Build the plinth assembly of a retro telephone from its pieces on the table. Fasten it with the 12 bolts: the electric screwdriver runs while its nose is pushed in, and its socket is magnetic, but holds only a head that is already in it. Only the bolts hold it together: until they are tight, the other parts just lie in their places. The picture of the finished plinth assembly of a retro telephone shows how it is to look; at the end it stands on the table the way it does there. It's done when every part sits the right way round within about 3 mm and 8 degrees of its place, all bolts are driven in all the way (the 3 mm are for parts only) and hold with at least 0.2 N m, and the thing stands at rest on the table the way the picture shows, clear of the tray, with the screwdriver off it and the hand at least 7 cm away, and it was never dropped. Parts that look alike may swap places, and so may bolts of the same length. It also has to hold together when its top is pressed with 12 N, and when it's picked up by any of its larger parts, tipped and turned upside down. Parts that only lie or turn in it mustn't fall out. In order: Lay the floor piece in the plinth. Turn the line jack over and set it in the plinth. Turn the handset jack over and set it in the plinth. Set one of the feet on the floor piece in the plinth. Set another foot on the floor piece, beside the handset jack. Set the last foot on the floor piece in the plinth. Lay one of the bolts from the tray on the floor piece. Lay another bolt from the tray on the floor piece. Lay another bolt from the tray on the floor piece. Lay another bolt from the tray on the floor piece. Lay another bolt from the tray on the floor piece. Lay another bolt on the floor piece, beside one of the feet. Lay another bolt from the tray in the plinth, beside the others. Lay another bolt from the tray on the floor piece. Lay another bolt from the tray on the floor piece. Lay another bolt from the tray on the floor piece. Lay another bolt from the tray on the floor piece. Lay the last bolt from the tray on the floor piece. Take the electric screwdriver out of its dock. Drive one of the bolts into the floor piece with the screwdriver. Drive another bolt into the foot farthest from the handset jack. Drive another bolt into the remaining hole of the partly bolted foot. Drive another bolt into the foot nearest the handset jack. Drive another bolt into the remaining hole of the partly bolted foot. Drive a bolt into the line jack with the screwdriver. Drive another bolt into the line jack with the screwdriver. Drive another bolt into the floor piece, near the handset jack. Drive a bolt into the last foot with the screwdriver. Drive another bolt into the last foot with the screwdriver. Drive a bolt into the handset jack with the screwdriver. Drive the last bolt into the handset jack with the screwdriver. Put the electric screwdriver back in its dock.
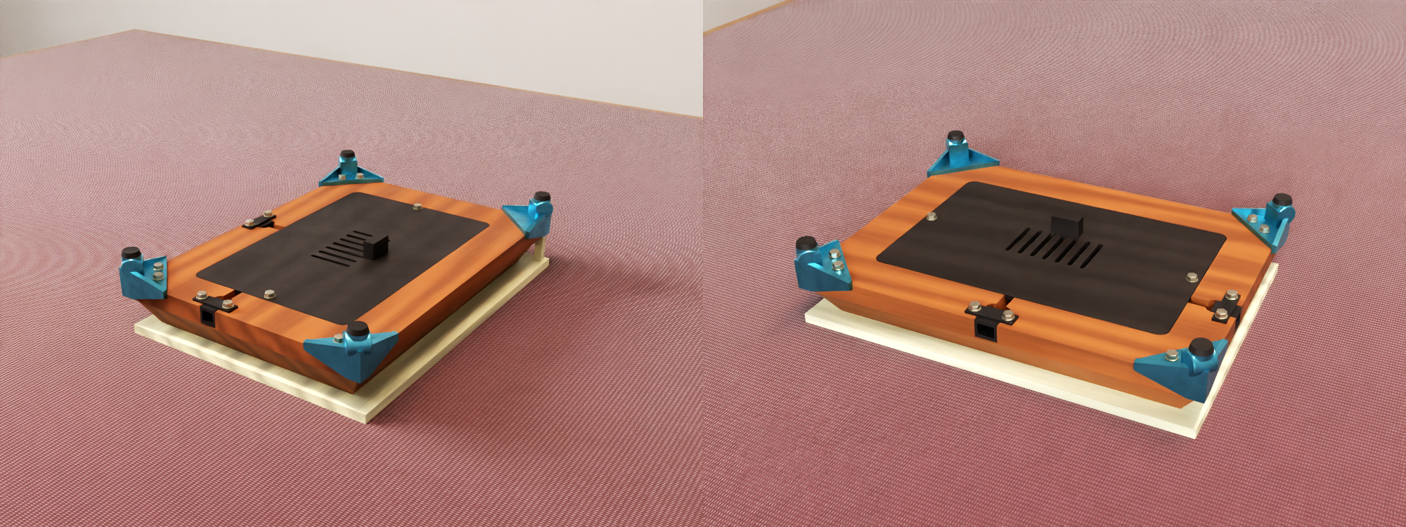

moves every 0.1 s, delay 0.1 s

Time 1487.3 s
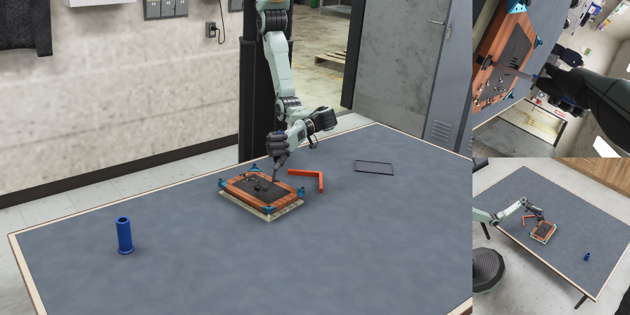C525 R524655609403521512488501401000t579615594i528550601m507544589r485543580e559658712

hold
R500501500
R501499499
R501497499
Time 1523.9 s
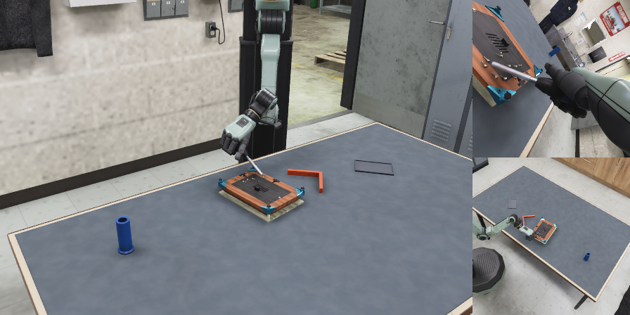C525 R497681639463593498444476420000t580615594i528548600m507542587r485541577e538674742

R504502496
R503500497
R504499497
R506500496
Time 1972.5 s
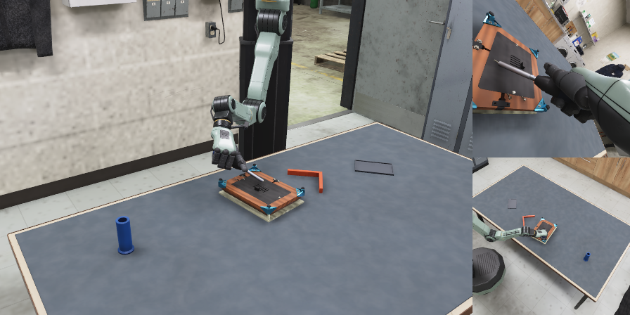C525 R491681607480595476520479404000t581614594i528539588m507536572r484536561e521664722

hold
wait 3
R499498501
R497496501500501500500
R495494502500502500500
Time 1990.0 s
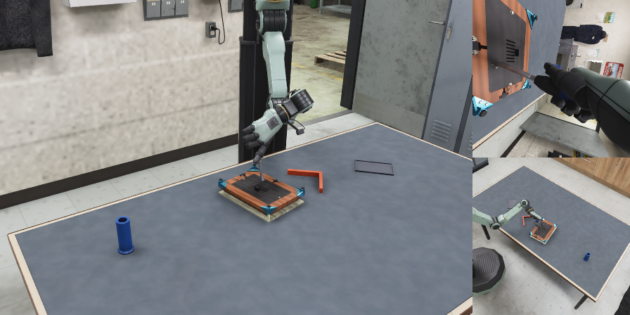C525 R508659620422556527467499406000t581614594i528540588m507536572r484536560e549658711

R500500504
hold
R500499503
hold
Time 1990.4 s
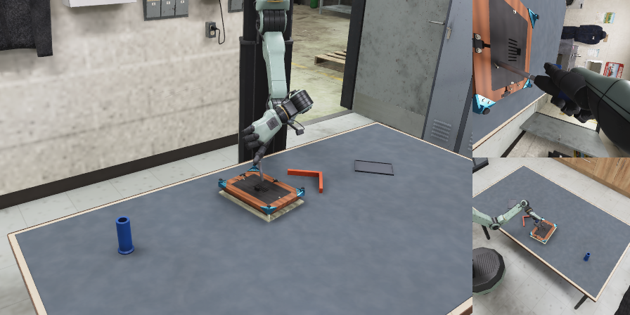C525 R508659621422556527467499406000t581614594i528540588m507536572r484536560e549659712

R500499503
R500499503
R500499503
R500499503
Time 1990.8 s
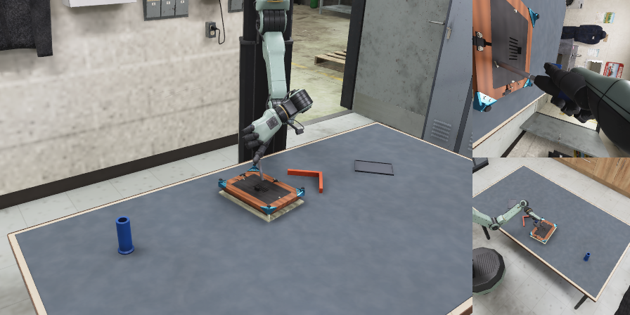C525 R508659623422556527467499406000t581614594i528540588m507536572r484536560e549660713

R500499503
R501499503
R500498502
R500497501
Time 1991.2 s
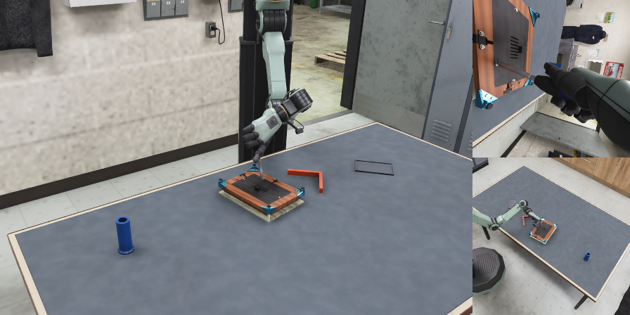C525 R508659624422556527467499406000t581614594i528540588m507536572r484536560e549660713

R499495502500500499500
R498493503499500498500
R494497506496500494500
R489504510492500490500
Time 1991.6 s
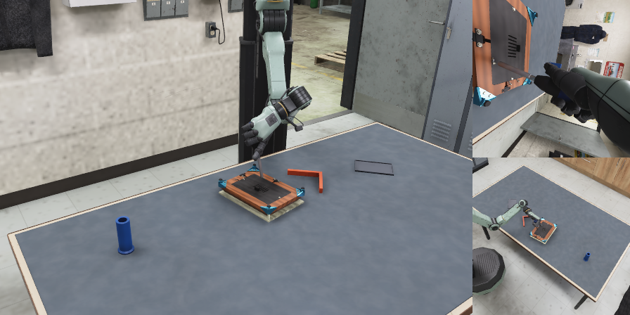C525 R507657625423558526467499406000t581614594i528540588m507536572r484536560e548660713

R484510513490500487500
R483512514489500485500
R484514514489501484500
R486516514489501485500
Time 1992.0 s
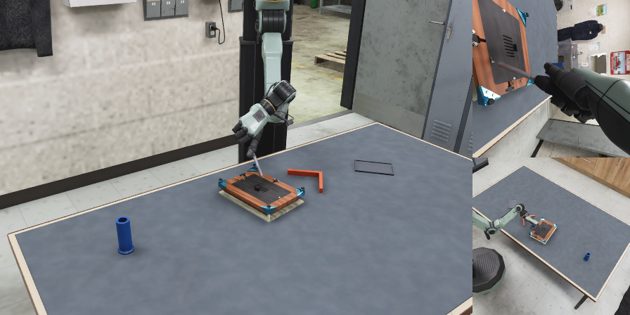C525 R501663630436575516466491406000t581614594i528540588m507536572r484536560e543665720

R487517513489500485500
R488518513489500485500
R488519512489500485500
R489519510489500486500
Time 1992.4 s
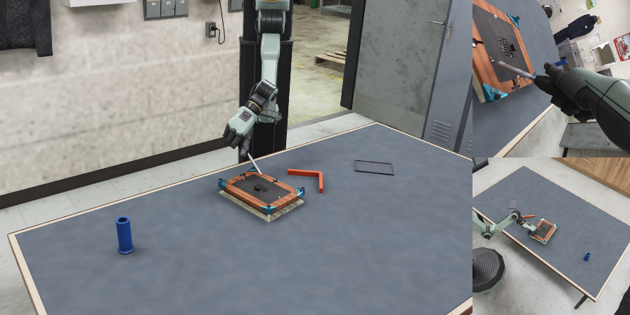C525 R496671635455589503463484409000t581614594i528540588m507536572r484536560e537670731

R492515508491500488500
R496510506494500491500
R498505503497500495500
hold
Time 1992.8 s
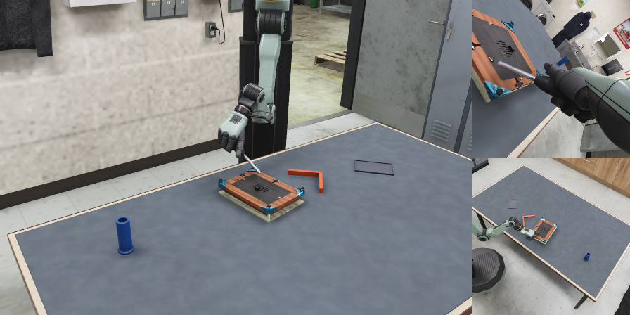C525 R494678637469595492460480411000t581614594i528540588m507536572r484536560e534674741

hold
R501499501
hold
hold
R500499500
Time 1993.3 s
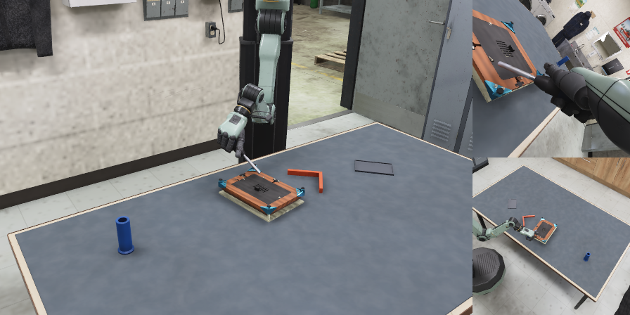C525 R494678637470595492460480411000t581614594i528540588m507536572r484536560e534674742

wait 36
R501500499
R502503497499499500500
R503506495499498500500
R504506495
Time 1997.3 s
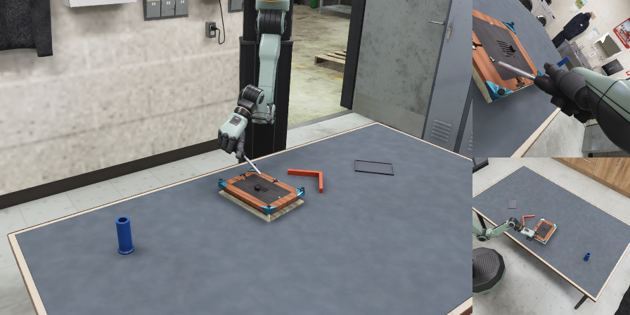C525 R494679636469595491461479410000t581614594i528540588m507536572r484536560e534674742

R504504495500499500500
R504501496
R504499497
R505499497
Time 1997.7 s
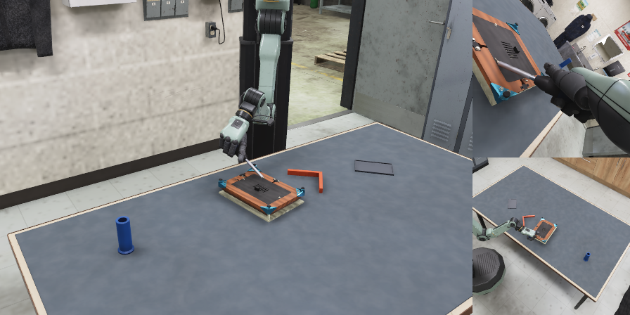C525 R496681634469595491462479410000t581614594i528540588m507536572r484536560e535674742

R506499496
R507499495
R508499494
R509499494
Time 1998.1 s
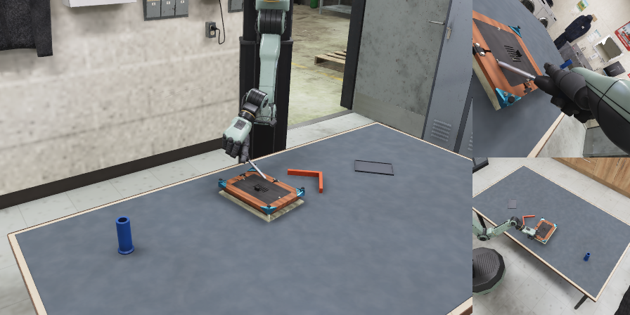C525 R499681632469595491462479410000t581614594i528540588m507536572r484536560e535674741

R509499495
R508498496
R507496496501500501500
R506495497502500502500
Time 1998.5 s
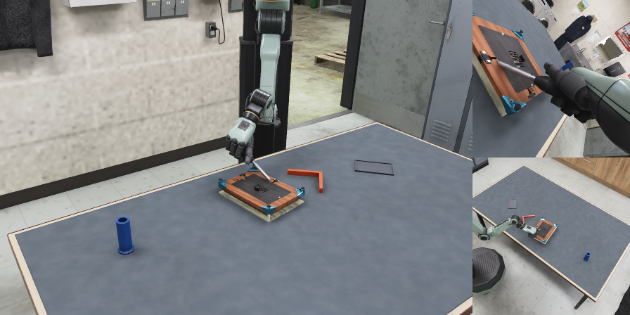C525 R502681630469595491462479410000t581614594i528540588m507536572r484536560e536673739

R505494497502500502500
R504491497503500504500
R505488496505500507500
R507486495506500509500
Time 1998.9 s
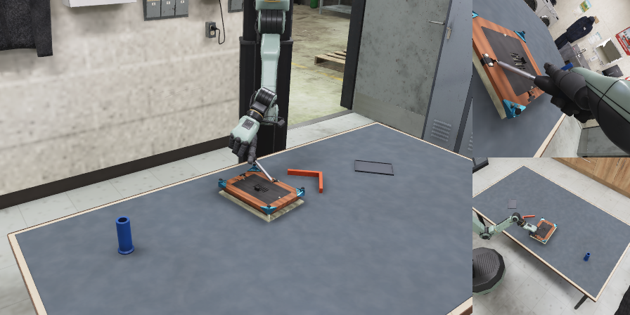C525 R504678629463593496463481409000t581614594i528540588m507536572r484536560e537672735

R508485495507500510500
R510484494508500511500
R511483492509500512500
R513482490510500513500
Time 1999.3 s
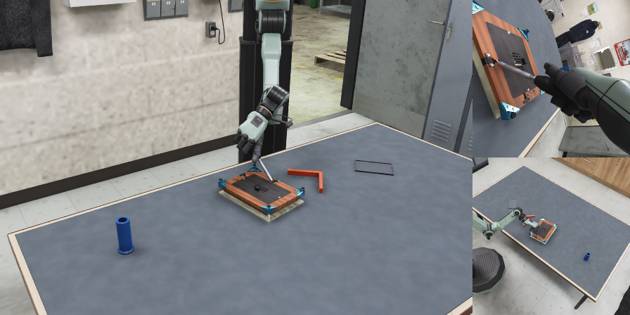C525 R507671627448585506466486407000t581614595i528540588m507536572r484536560e541669728

R515481488510500513500
R517481487510500514500
R518481487511500515500
R518482487511500515500
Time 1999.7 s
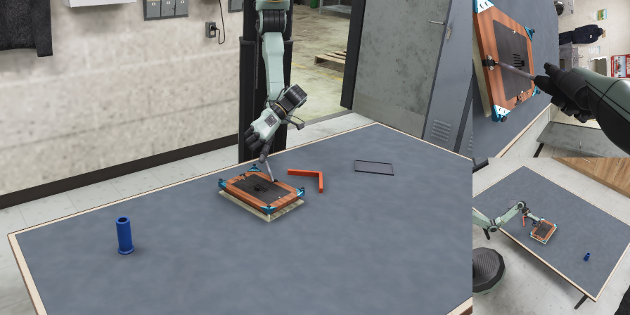C525 R513663622431571518468494405000t581614595i528540588m507536572r484536560e547663717

R517483487510500514500
R518485486511500514500
R518488485511499514500
R518490486510499513500
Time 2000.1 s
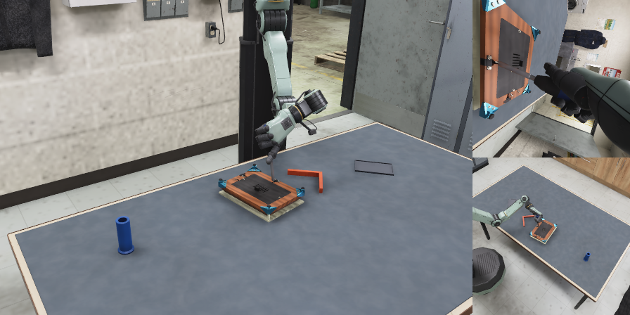C525 R520656617418549529469503405000t581614595i528540588m507536572r484536560e555655708

R517492488509500511500
R513493491507500508500
R508495494504499505500
hold
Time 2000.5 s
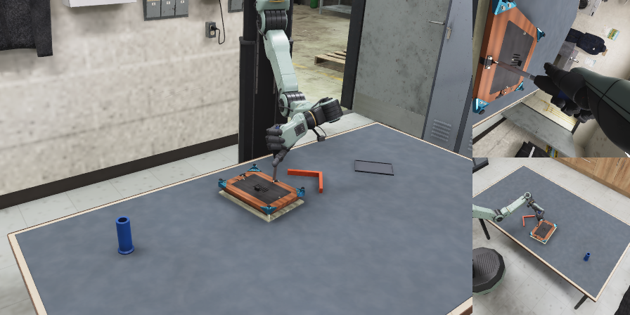C525 R526652612411530534468510406000t581614595i528540588m507536572r484536560e561648701

hold
R499499500500500499500
R500499500
hold
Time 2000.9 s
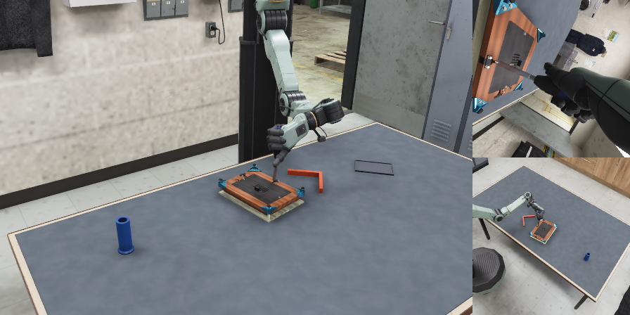C525 R526652612411529534468511406000t581614595i528540588m507536572r484536560e561647700

hold
hold
hold
hold
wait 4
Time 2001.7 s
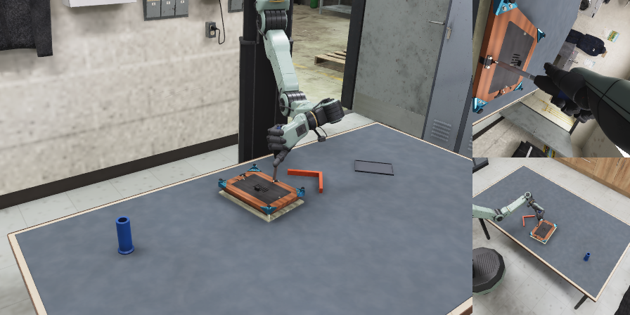C525 R526652612411529534468511406000t581614595i528540588m507536572r484536560e561647700

hold
hold
hold
hold
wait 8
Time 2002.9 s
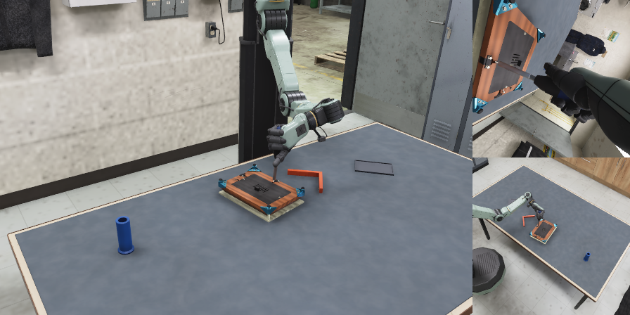C525 R526652612411529534468511406000t581614595i528540588m507536572r484536560e561647700

hold
hold
hold
hold
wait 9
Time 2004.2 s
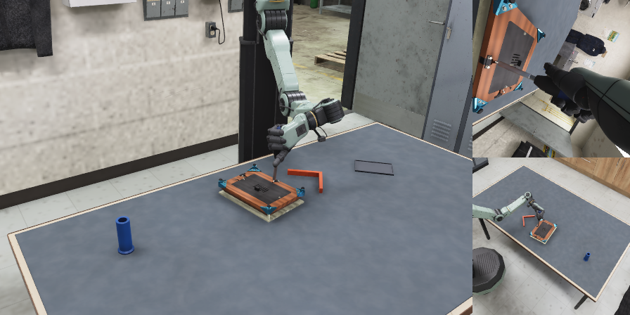C525 R526652612411529534468511406000t581614595i528540588m507536572r484536560e561647700

hold
hold
hold
hold
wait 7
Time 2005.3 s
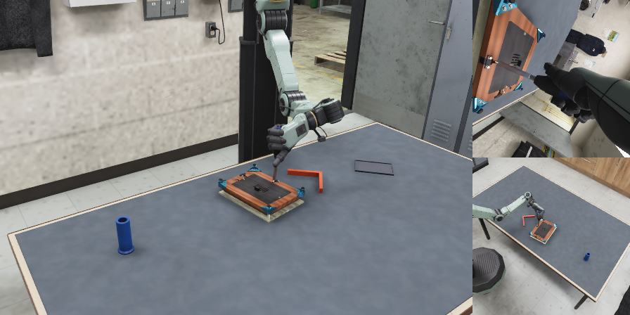C525 R526652612411529534468511406000t581614595i528540588m507536572r484536560e561647700

hold
hold
hold
hold
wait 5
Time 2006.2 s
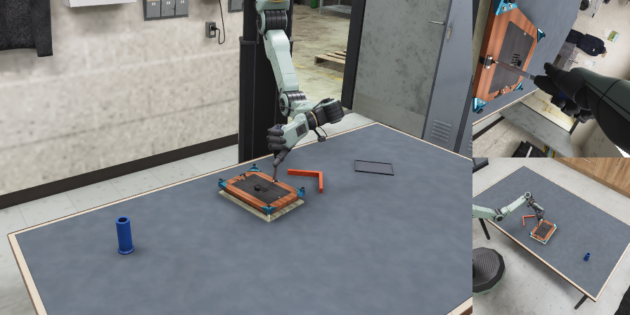C525 R526652612411529534468511406000t581614595i528540588m507536572r484536560e561647700

hold
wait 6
R500498500
R499492500500499500500
R497485500500497499500
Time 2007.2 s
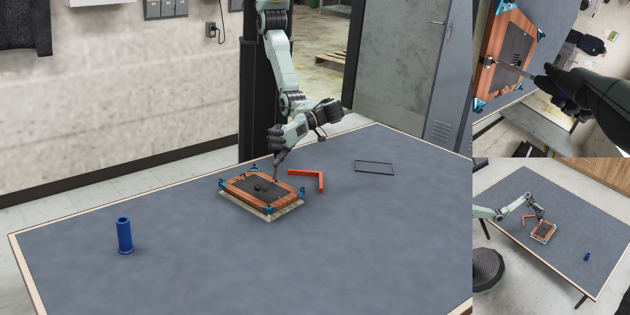C525 R526651612411529534468511406000t581614595i528540588m507536572r484536560e561647700

R492485498499492498500
R487488496499487498500
R483492494500484499500
R482494493500482499500
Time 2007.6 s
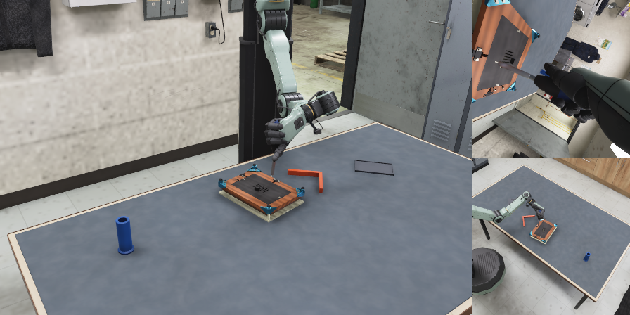C525 R523646610408531523480511403000t581614594i528540588m507536572r484536560e559651703

R482496493500482499500
R483497494499482498500
R484497493499482498500
R484498493500481499500
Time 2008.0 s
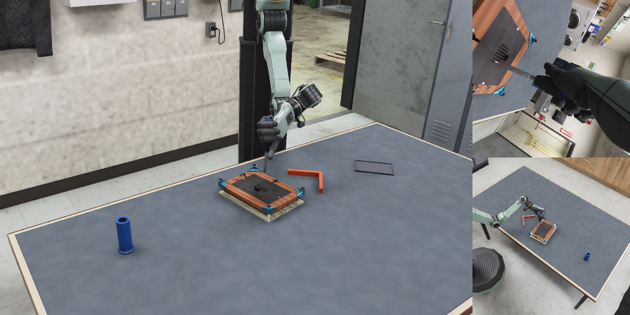C525 R515644606405532497507511401000t581614594i528540588m507536572r484536560e552658710

R484499493500481499500
R484499494500482498500
R485498493500482498500
R485499493500481498500
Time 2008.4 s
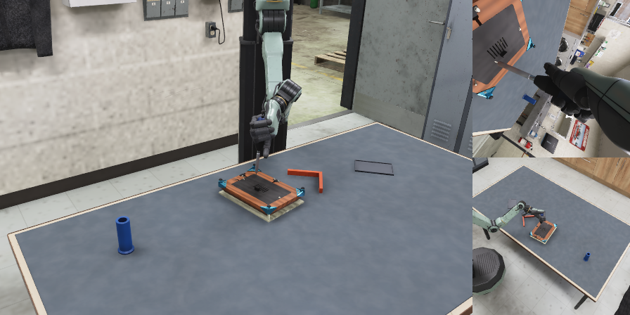C525 R508644602410533471534511407000t581614594i528540588m507536572r484536560e544663716

R485499493500481498500
R486499494500482498500
R487499494500482497500
R487500494500481497500
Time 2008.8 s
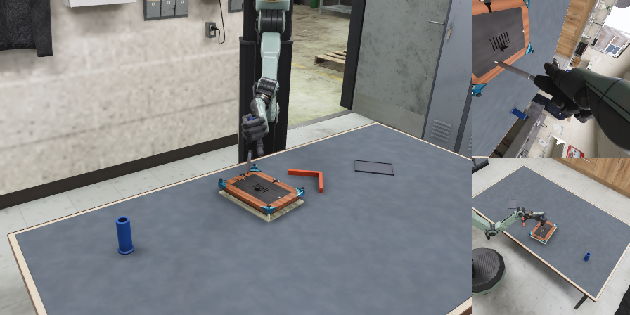C525 R502643598422534448558510419000t581614594i528540588m507536572r484537560e535664720

R487500494500481498500
R487501494501481498500
R487502494501481498500
R488502493501481498500
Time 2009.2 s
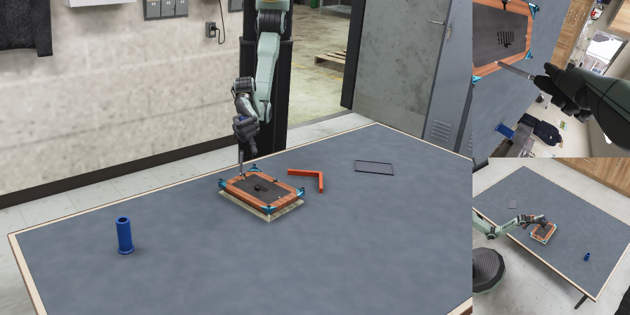C525 R498643595440536428579509439000t581614594i528540588m507536572r484537560e526663720

R488503493501481498500
R488503494501482498500
R488504495501482498500
R489506496501482498500
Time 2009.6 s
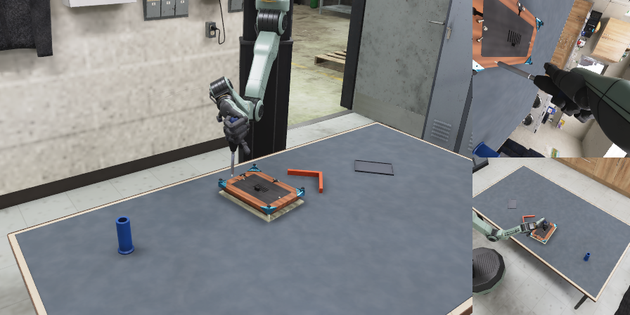C525 R493645591463536415592508463000t581614594i528540588m507536572r484537560e516659716

R491508497501485498500
R494509498501489498500
R498506499
hold
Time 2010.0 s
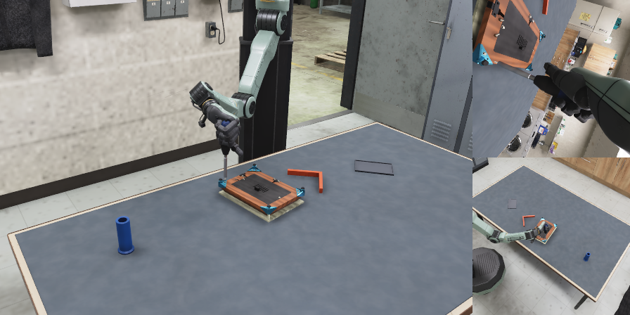C525 R490648590483537409599506484000t581614594i528540587m507536571r484537560e508654713

R501499501
R500499501502500500500
hold
hold
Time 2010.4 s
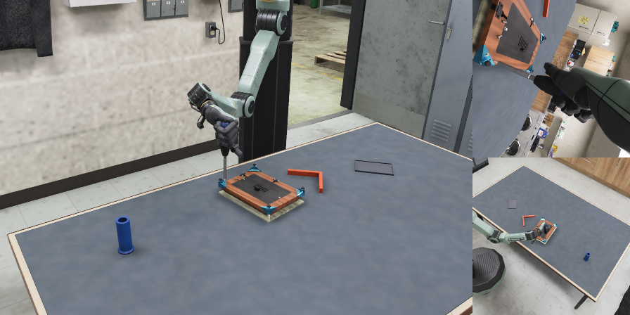C525 R490649590484538409599505485000t581614594i528540587m507536571r484537560e508653712

hold
hold
hold
hold
hold
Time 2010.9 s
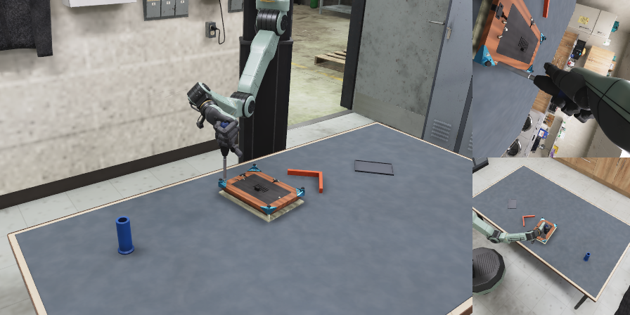C525 R490649590484538409599506485000t581614594i528540587m507536571r484537560e508653712

hold
hold
hold
hold
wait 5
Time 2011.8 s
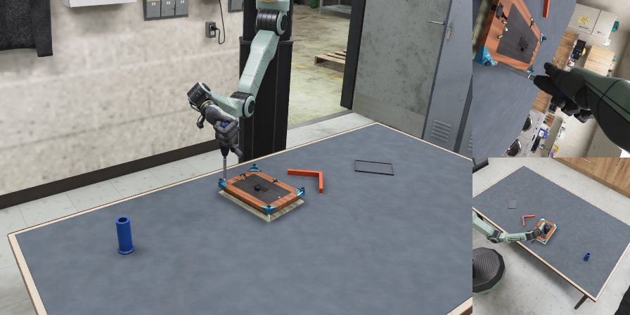C525 R490649590484538409599506485000t581614594i528540587m507536571r484537560e508653712

hold
hold
hold
hold
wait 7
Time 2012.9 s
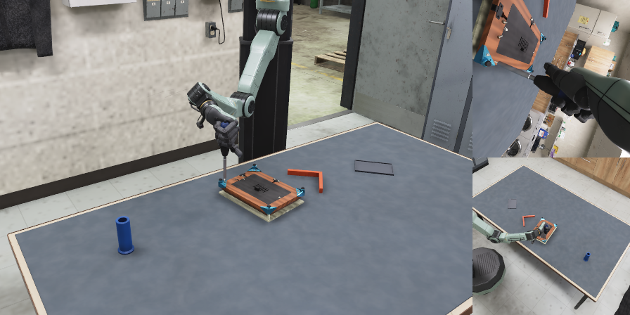C525 R490649590484538409599506485000t581614594i528540587m507536571r484537560e508653712

hold
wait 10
R501502500
R501504500
R501506499
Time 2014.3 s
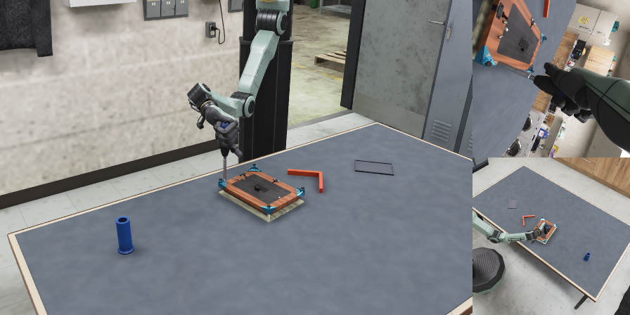C525 R490650589484538409599506485000t581614594i528540587m507536571r484537560e508653712

R500506499
hold
R500500501
hold
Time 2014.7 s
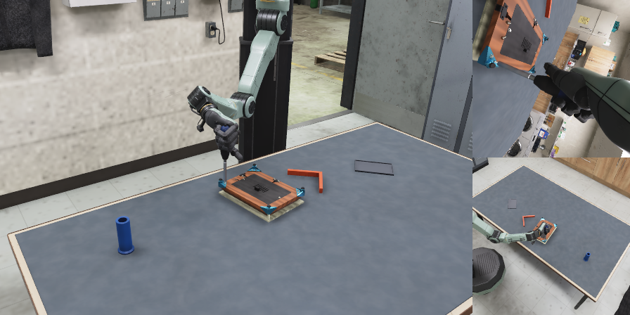C525 R490652589484538409599505485000t581614594i528540587m507536571r484537560e508654713

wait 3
R500500500
R499501500
hold
R499501501
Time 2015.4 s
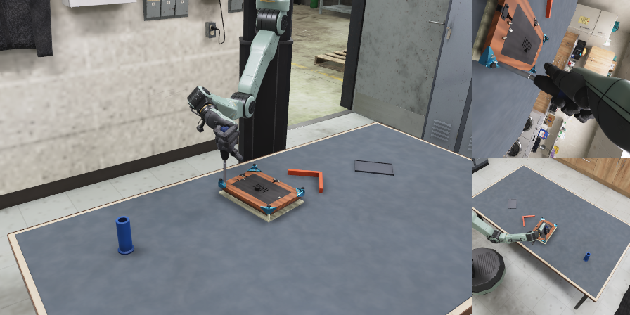C525 R490652589484538409599506485000t581614594i528540587m507536571r484537560e508654713

hold
hold
hold
hold
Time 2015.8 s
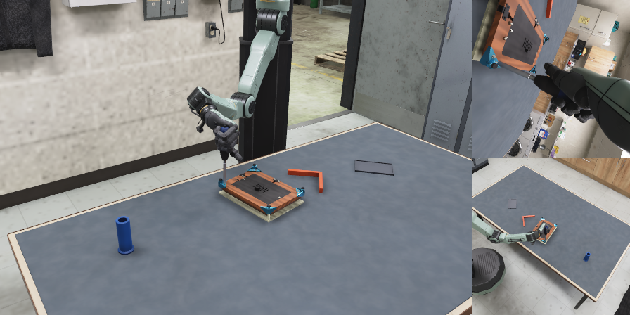C525 R490653589484538409599505485000t581614594i528540587m507536571r484537560e508654713

hold
R500499500500499501500
R500500501
hold
R500500500501500500500
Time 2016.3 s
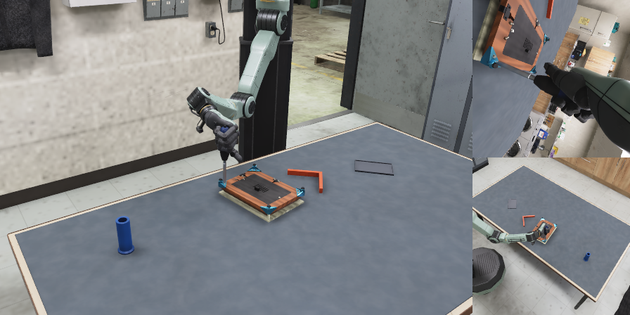C525 R490653589485538409599506486000t581614594i528540587m507536571r484537560e508654713

hold
hold
hold
hold
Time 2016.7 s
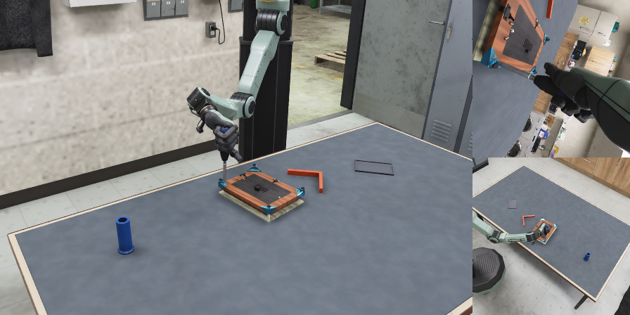C525 R490653589485538409599506486000t581614594i528540587m507536571r484537560e508654713

R500499501
hold
hold
R500501501
R500502501
